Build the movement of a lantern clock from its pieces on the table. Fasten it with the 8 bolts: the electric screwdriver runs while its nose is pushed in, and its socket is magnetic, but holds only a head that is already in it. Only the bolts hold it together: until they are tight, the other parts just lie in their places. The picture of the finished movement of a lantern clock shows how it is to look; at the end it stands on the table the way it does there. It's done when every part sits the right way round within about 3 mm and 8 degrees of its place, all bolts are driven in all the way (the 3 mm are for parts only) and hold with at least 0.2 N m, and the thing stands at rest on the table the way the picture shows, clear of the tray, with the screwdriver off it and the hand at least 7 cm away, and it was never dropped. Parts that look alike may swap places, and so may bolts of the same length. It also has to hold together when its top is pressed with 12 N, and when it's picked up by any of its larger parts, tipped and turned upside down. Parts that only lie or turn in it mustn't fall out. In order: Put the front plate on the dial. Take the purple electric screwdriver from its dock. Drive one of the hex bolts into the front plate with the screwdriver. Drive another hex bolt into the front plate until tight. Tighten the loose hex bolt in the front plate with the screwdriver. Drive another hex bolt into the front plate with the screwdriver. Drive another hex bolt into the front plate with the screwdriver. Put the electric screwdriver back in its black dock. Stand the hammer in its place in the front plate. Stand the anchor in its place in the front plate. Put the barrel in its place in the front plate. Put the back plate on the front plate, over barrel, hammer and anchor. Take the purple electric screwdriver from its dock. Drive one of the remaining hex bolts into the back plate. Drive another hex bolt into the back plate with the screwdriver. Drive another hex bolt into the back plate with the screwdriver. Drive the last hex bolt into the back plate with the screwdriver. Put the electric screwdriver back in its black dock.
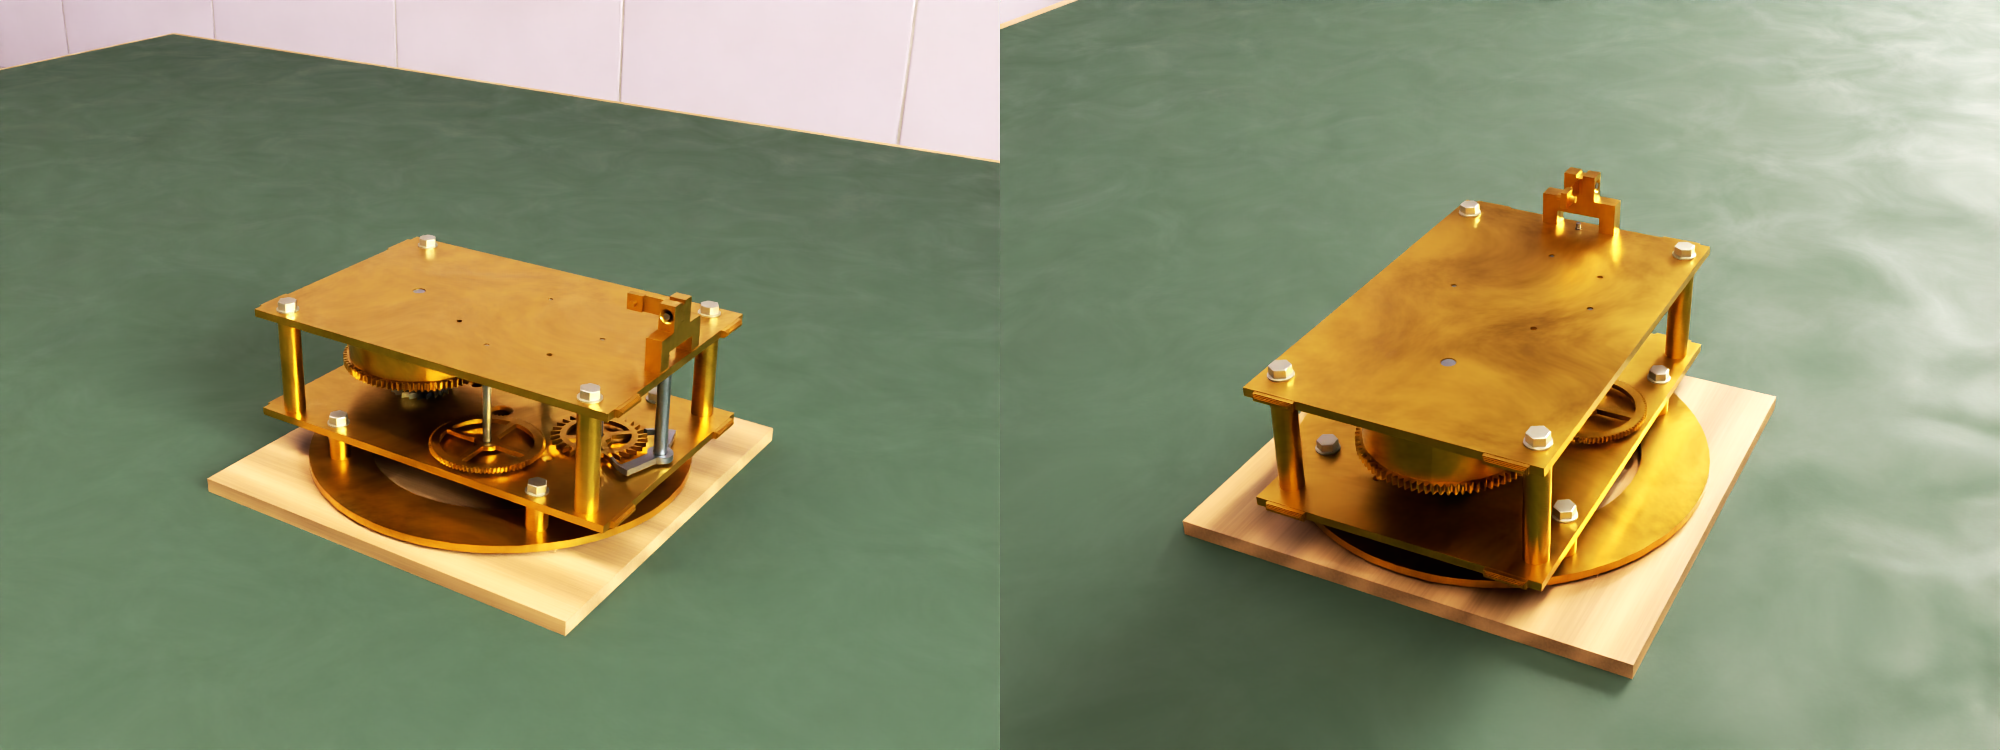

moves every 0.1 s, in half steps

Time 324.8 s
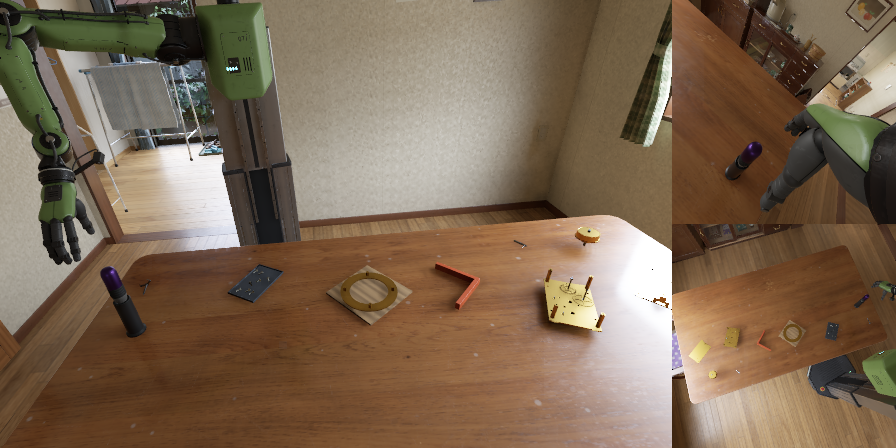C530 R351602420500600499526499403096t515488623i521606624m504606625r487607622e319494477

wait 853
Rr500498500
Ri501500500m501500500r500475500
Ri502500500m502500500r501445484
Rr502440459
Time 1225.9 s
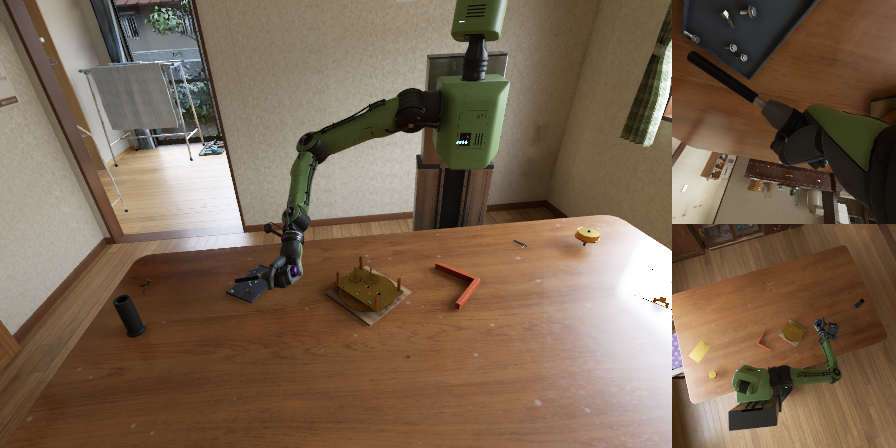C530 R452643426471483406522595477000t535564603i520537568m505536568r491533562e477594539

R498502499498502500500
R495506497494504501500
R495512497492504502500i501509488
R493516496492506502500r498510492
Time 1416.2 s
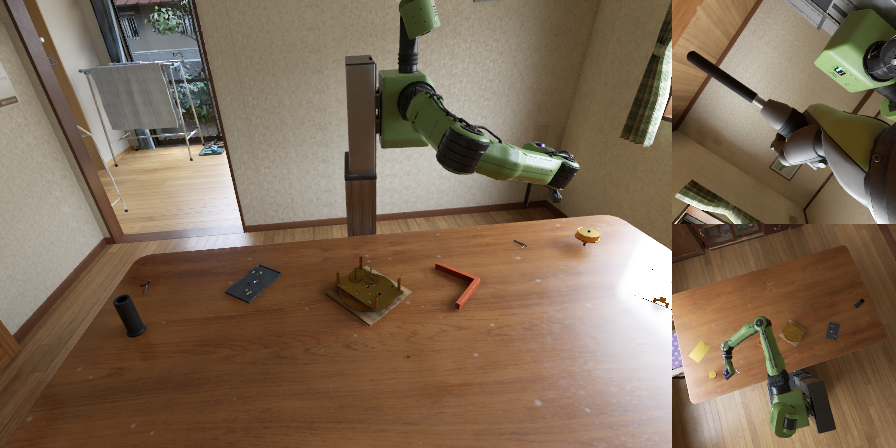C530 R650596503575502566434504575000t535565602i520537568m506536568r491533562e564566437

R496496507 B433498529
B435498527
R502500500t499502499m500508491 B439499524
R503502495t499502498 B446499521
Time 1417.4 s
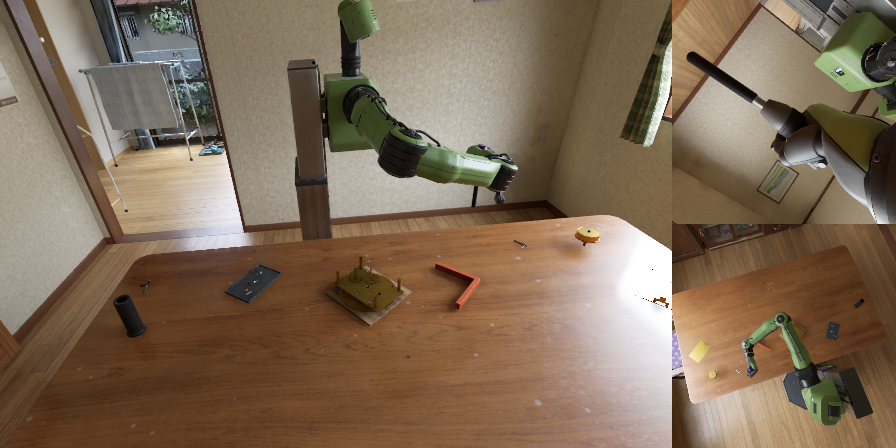C530 R614598506569502572428503569000t534564602i519537568m505536568r491533562e532567437

R503510470502504500500r499510491 B500500457
R504512468i501508488m500507491 B500500448
R505510470500502502500 B500500440
R499508473502504501500 B500500434
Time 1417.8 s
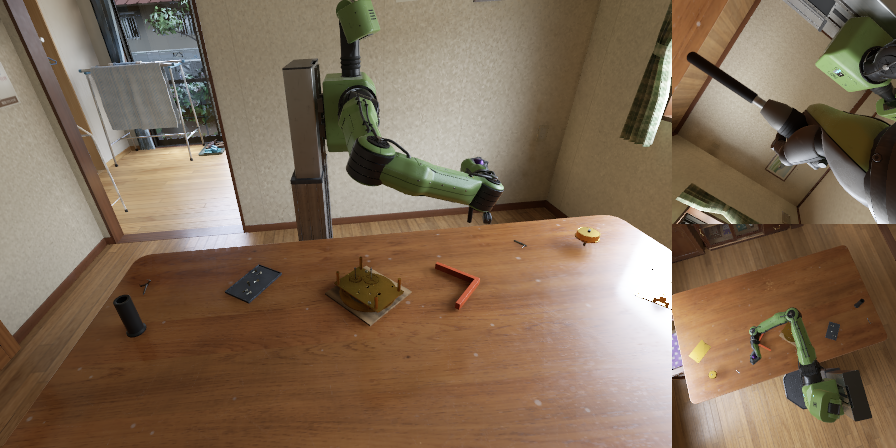C530 R605600484580501560440502580000t534565602i519537568m505536568r491533562e513569434

R496508476i502508488m501507491 B500500428
R496508478500502500500t499504497r499510492 B500500423
R495506481500502500500 B500500419
R496506485t499502498 B500500417
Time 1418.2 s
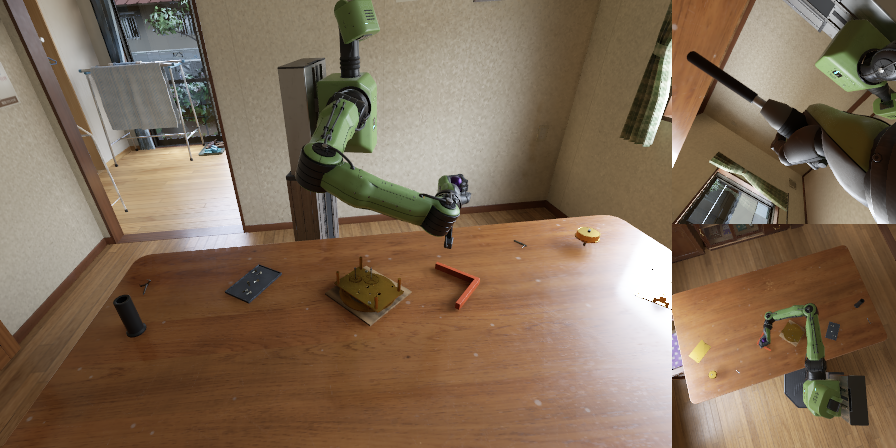C530 R583602458592500539461501592000t535565602i520537568m506536568r491533562e484570434

R496504491t500501499 B500500417
R499502496t500501500 B500500416
B500500418
R502498501t499501500 B500500421
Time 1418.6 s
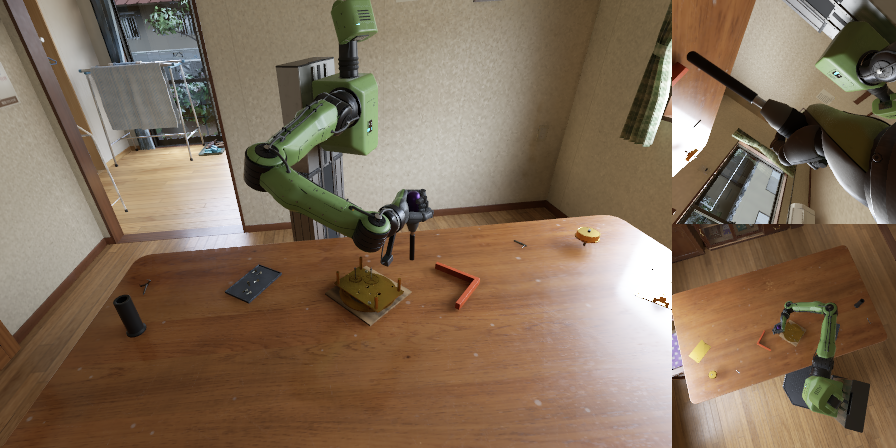C530 R554602439599500515485501599000t535564603i520537568m506536568r491533562e453571442

R506496507 B500500425
R509494510 B500500430
R512492514 B500500437
R517490516499498502500m500508491 B500500445
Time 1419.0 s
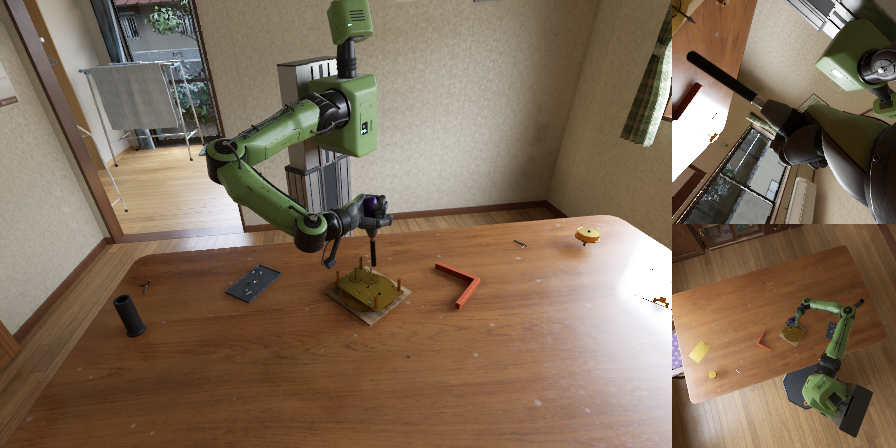C530 R529602432600499495505501600000t535564603i520537568m506536568r491533562e430571454

R519490518 B500500453
R521490519499498502500 B500500462
R522488521499498502500i501509488 B500500472
R522488521499496504500m499507491 B500500482
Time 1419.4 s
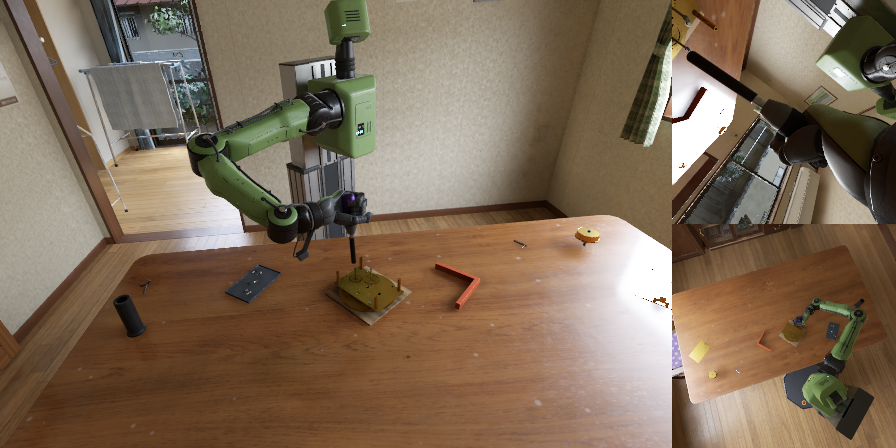C530 R518599433599500485515502599000t535564603i520537568m506536568r491533562e418569462

R522488523
R522488521499498502500 B508500499
R517490518499498502500 B523500501
R515494509t499502498 B539500500
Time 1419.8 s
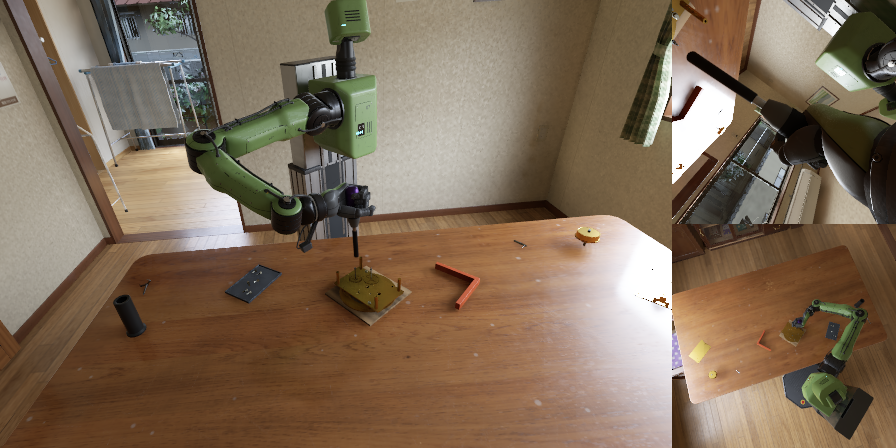C530 R522597435599501485515504599000t535564603i520537568m505536568r490533562e419567460

R512500499 B549500500
Rt498503498r499511493 B551500501
B545500501
Rm500508491 B532500500
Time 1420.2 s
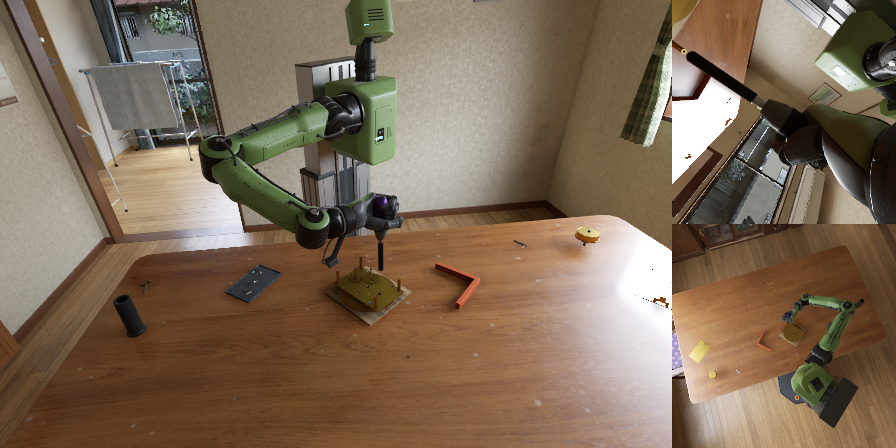C530 R537597419599502486514503599000t535564602i520537568m505536568r490533562e433567444

Rt499502499 B516500500
Rt500501500
Rm501507491
hold
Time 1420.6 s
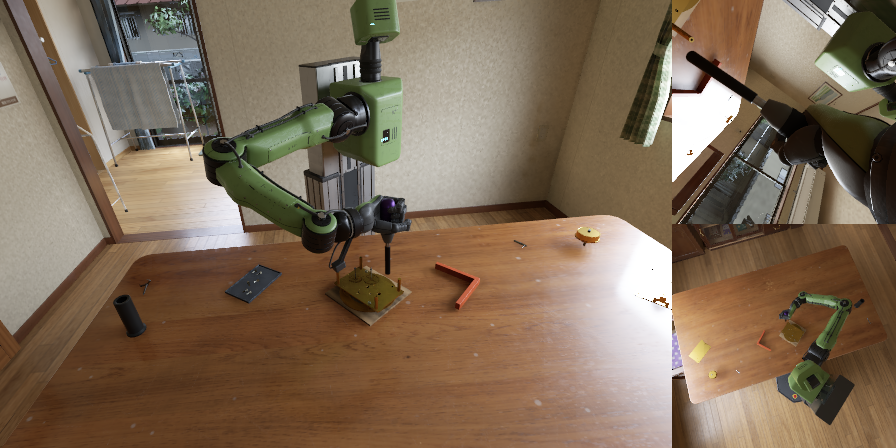C530 R539597417599502486514503599000t535564603i520538569m505536568r490534562e435567441

hold
Rt499502499r499510492
hold
Rt499503498
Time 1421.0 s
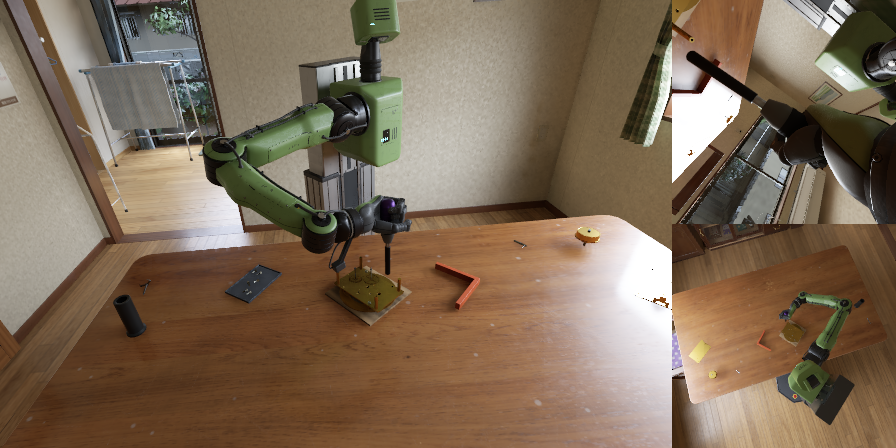C530 R539597416599502486514503599000t535564603i520538569m506536568r491533562e435567441

Rt499502498m500507491
Rt499502499
Rt499501499r500510492
hold
hold
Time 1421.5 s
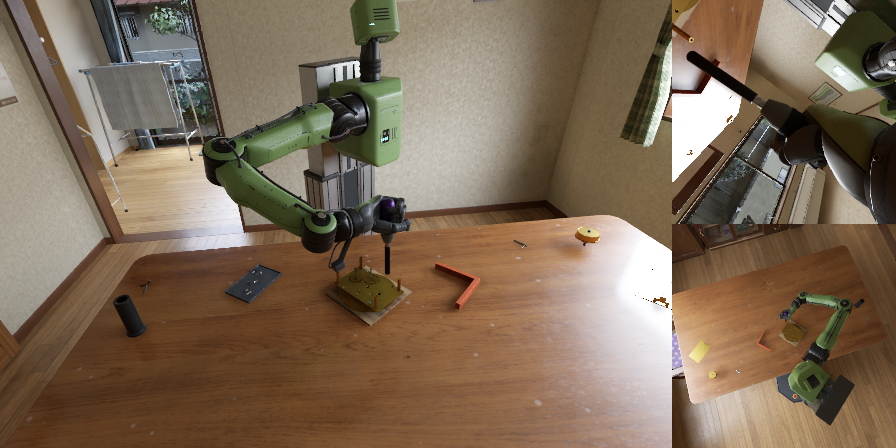C530 R539597416599502486514503599000t535564602i520537568m505536568r491533562e435567441

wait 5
Rm499507491r499510491
hold
hold
hold
hold
Rt499502499r499510492
hold
Rt499503499i501508487m500507490
hold
hold
R500496502m501507491
R500484502t498503498
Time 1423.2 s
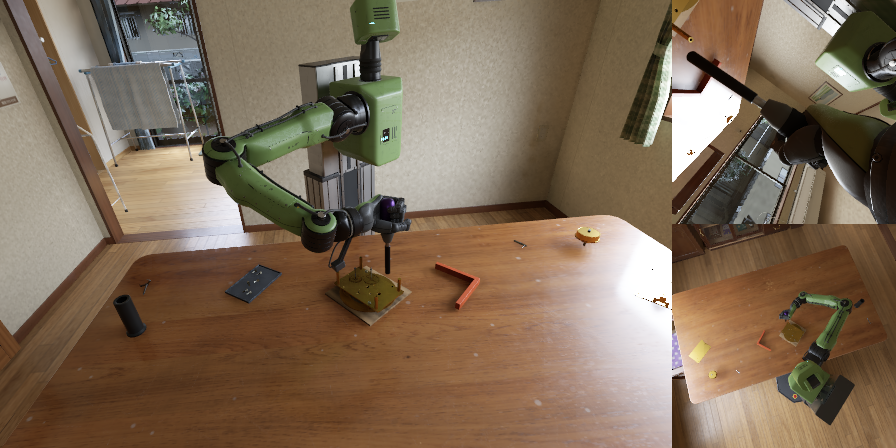C530 R539596416599502486514503599000t535564603i520537568m506536568r491533562e435566441

R500472502t498504498
R500470500
R500480500t499502499
Rt500501499
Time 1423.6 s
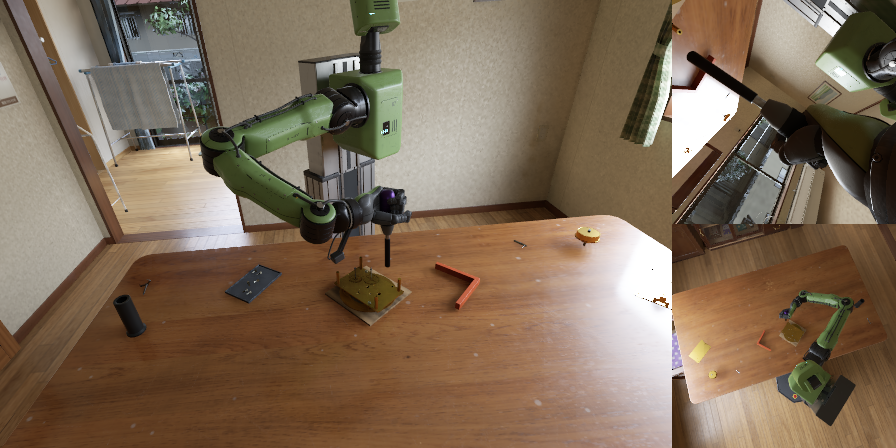C530 R539592417599502486514503599000t535564603i520537568m506536568r491533562e435561441

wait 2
Ri501509488m500507491
hold
Rt499502498
Rt499503498r499511493
hold
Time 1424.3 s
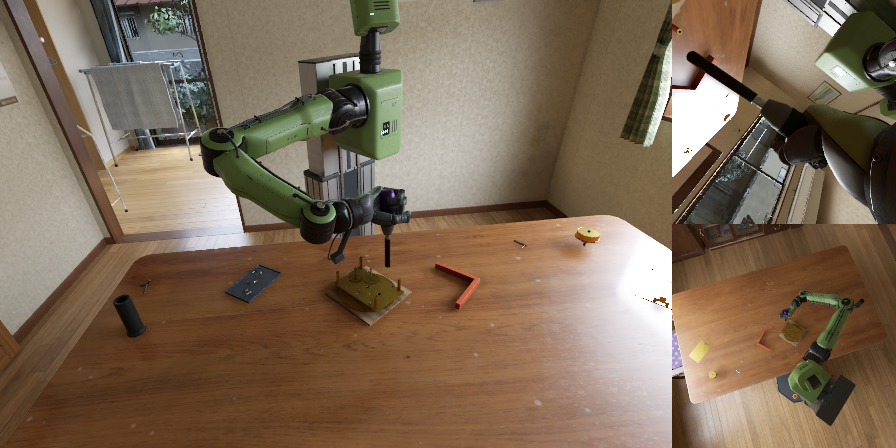C530 R539592416599502486514503599000t535564602i520537568m506536568r491533562e435561441

Rt498503499
hold
Rm499507491
hold
Rt499504498
hold
Rt499504497r499510492
hold
Rm500507491
R499506502
R493516504502500500500
